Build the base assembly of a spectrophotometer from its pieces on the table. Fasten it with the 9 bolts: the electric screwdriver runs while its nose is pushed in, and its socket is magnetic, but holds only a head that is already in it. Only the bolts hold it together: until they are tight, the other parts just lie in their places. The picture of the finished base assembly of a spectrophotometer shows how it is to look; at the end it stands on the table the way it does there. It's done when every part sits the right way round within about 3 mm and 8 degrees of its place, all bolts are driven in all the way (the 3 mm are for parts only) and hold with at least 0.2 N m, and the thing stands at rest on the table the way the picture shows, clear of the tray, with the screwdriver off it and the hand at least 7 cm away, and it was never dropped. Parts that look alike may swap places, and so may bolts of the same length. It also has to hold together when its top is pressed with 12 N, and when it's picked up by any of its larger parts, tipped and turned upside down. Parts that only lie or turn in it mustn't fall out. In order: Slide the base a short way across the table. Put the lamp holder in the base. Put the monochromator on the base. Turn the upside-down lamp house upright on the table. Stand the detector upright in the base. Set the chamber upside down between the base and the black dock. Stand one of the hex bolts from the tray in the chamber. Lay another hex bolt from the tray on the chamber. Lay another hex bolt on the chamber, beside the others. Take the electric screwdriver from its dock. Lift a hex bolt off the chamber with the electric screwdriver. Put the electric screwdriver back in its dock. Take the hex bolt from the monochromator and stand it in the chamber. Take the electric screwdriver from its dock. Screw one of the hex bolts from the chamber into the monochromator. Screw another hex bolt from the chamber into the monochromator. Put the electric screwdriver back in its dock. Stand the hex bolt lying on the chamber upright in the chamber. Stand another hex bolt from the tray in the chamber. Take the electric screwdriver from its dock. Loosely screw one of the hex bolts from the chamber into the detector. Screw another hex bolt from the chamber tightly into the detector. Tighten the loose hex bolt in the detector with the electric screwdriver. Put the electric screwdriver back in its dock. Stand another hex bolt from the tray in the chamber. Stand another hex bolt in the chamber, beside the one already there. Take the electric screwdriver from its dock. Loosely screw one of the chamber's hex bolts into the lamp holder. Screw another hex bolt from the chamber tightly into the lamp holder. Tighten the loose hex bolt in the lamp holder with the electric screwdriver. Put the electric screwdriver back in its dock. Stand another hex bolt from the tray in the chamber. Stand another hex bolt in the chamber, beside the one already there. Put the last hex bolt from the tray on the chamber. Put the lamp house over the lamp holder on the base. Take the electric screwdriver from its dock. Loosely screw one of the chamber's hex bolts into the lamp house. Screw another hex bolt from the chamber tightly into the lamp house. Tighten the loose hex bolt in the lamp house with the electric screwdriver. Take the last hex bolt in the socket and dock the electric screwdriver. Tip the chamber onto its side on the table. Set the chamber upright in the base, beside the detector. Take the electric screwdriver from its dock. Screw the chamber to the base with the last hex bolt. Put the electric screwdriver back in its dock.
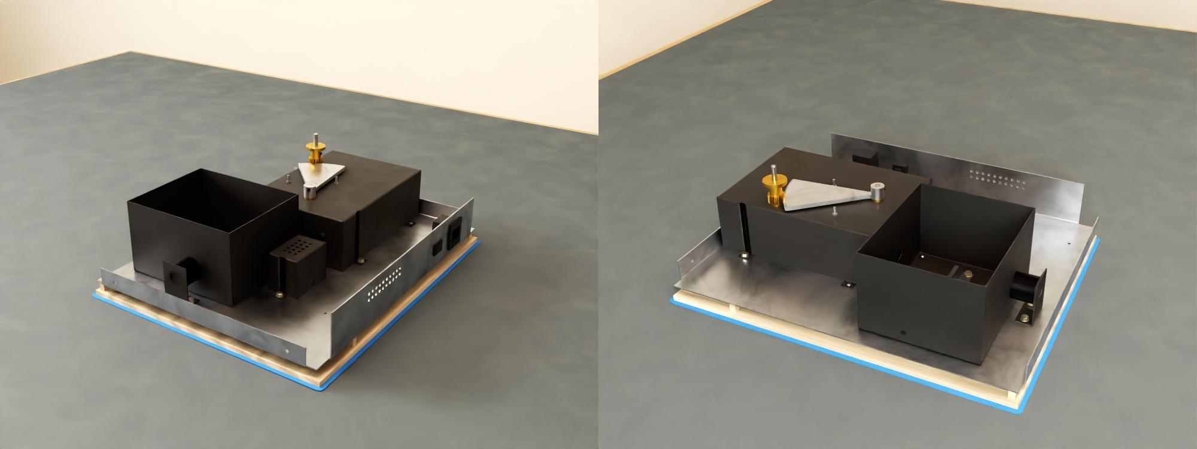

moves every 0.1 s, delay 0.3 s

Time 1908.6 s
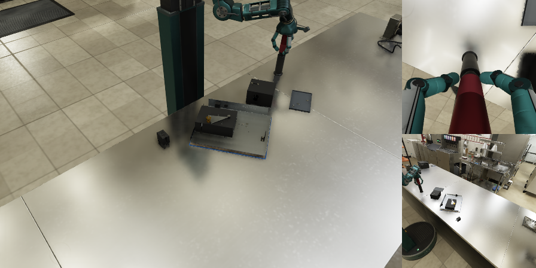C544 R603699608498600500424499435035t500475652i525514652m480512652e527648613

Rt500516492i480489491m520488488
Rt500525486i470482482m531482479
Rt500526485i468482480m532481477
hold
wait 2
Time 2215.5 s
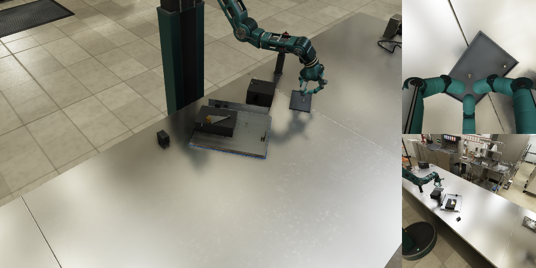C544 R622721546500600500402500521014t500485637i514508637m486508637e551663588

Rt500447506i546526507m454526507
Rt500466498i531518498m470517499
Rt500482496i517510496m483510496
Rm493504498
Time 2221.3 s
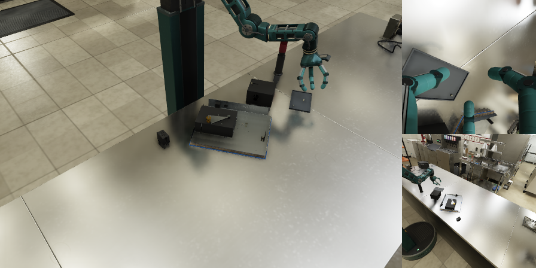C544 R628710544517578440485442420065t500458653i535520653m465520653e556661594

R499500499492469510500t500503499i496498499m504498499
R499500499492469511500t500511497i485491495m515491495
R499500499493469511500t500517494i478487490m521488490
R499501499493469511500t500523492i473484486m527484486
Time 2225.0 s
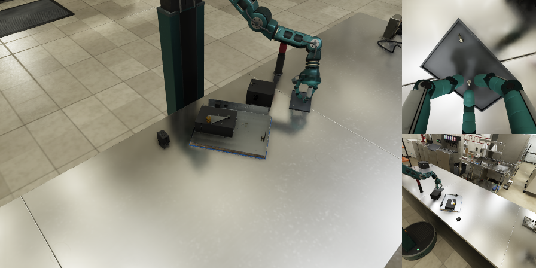C544 R622729546500600500507500600019t500482652i516509652m485509653e566652591

hold
Rt500503500i498499500m503498500
R501500500t500505500i496498500m505497500
Rt500505500
Rt500505500i496498500m505497500
Rt500505500i496498500m505497500
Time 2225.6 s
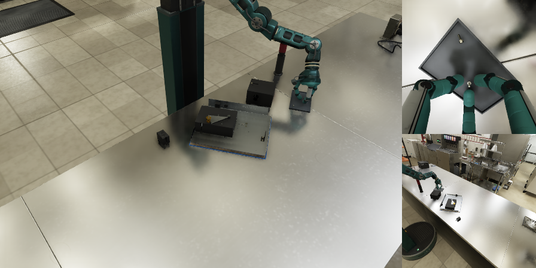C544 R622729546500600500507500600017t500483653i515509652m486508653e566652591

Rt500505500i496498500m505497500
Rt500505500i496498500m505497500
Rt500505500i496497500m504498499
Rt500503500i499500500m502499499
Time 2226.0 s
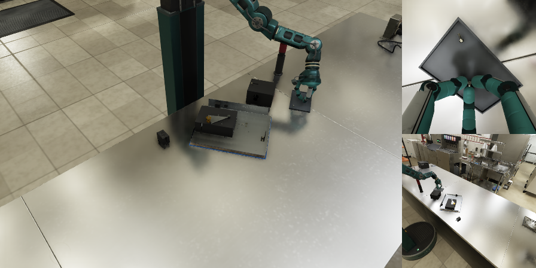C544 R622729546500600500507500600005t500490653i511506652m491505653e566651591

Rt500503498i495497497m506497497
Rt500506496i491495494m510494494
hold
Rm508495495
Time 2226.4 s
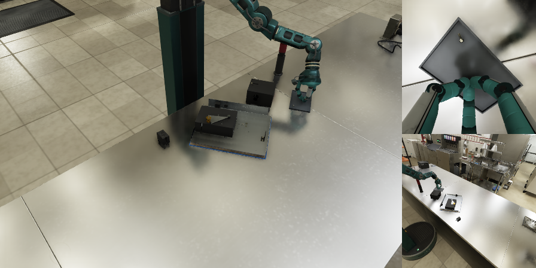C544 R622729546500600500507500600000t500493653i509505653m494504653e566651591

hold
hold
hold
hold
Rm508496495
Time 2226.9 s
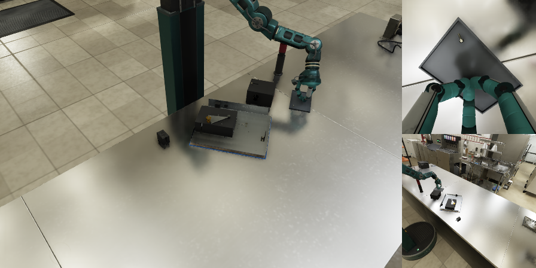C544 R622729546500600500507500600000t500494652i508505652m495503653e566651591

Rm508496495
R500499499501501499500m508496495
R499498499502500497500m507496495
R498498499504500493500
R497500499505500490500
R496501498507500487500m508497496
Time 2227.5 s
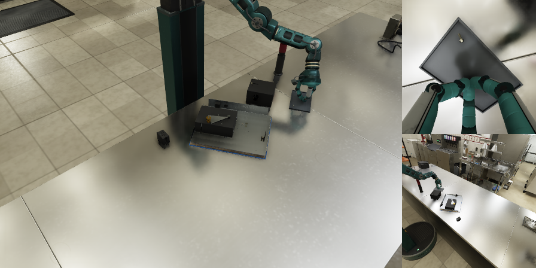C544 R622728546502600501508499600000t500494652i509505652m495503652e565653591

R496501499508500485500m508497496
R496501498508500484500m508497496
R496501498508500484500m508497496
R496501498508500485500m508497496
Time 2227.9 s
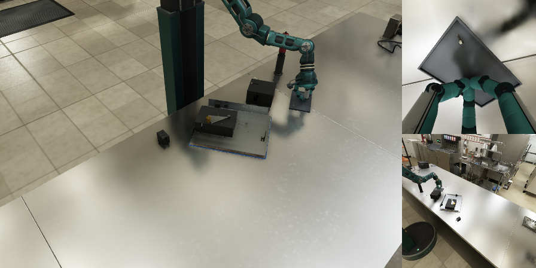C544 R621728546520597510507488599000t500494652i508505652m495503652e554662591

R497500498508500485500m508497496
R497499498508500484500m508497496
R497499498508500484500m508497496
R497499499508500484500m508497496
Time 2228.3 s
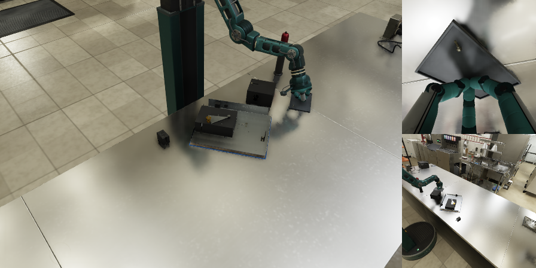C544 R621728546542588521502476597000t500494652i508505652m495503652e544667591

R497497499508500484500m508497496
R497493499508500485500m508497496
R497489498508500485500m508497496
R498487498508500485500m508497496
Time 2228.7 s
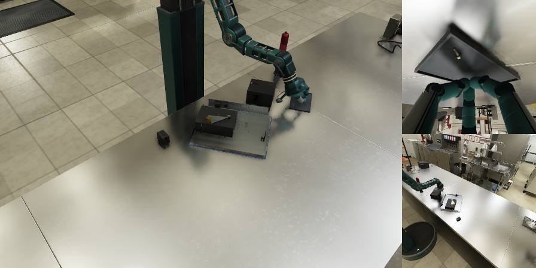C544 R620727545561573530495465594000t500494652i508505652m495503653e537671590

R498485499507500486500m508497496
R498486500506500488500m508497496
R498489500505500491500m508497496
R499493499503500495500m508497496
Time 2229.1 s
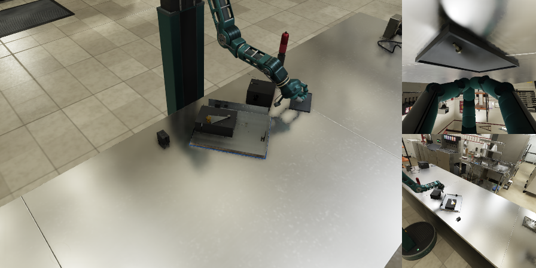C544 R619721545576554537487458590000t500494652i508505652m495503653e532672590

R500497499501500498500m508497496
Rm508498496
Rm508498496
Rm508498496
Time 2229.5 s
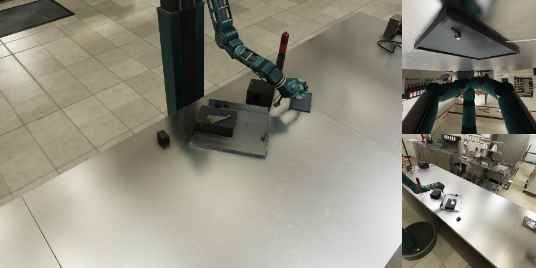C544 R619717545580546539483455588000t500494652i508505652m495503653e530673590

Rt500503498i494496497m505498497
Rt500501499i499499499m501500499
Rt500499500i501500500m499500500
Rt500499500i501501500m499501500
Rt500498500i502501500m498501500
Rt500497500i502501500m498501500
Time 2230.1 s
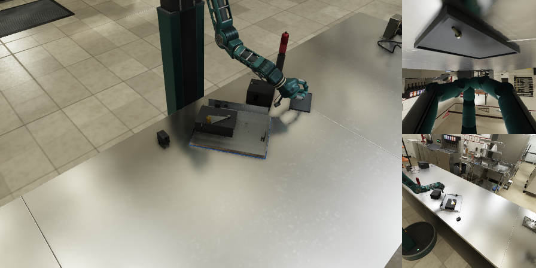C544 R619717545580546539483455588000t500493652i509505653m494503653e530673590

Rt500493500i506503500m493504500
Rt500493500i505503500m493504500
Ri502501500
hold
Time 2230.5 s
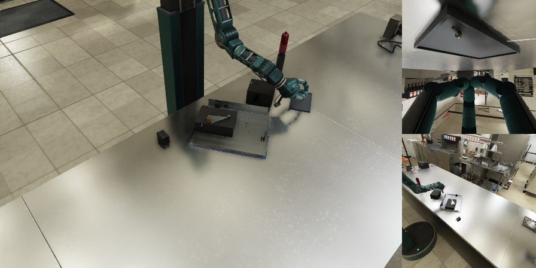C544 R619717545580546539483455588004t500490652i511506653m492504653e530673590

hold
hold
hold
hold
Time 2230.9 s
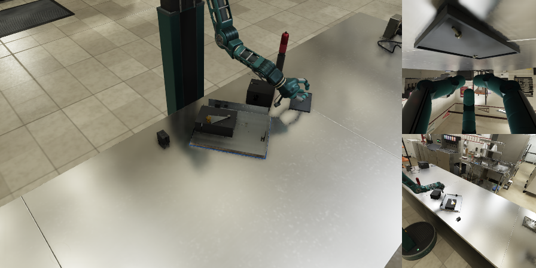C544 R619717545580546539483455588016t500484652i514508653m486508653e530673590

hold
hold
hold
hold
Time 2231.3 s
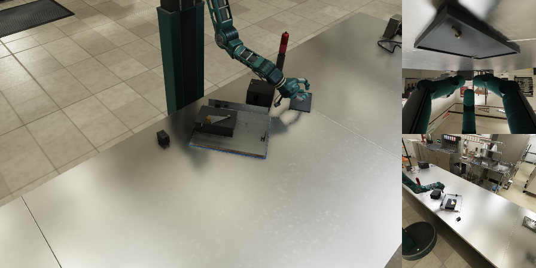C544 R619717545580546539483455588016t500484652i514508653m486508653e530673590

R498499499
R493496497499500502500
R491495496498500505500
R496497498495500508500
R502501501494500512500
R505502503493500515500
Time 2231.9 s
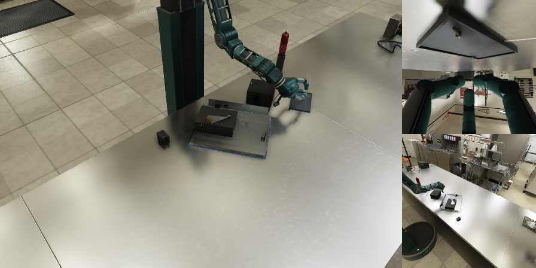C544 R617716544578549538485456588016t500484652i514508653m486508653e529673590

R505502502492500515500
R505502502491500515500
R504502502492500516500
R504502502492500516500
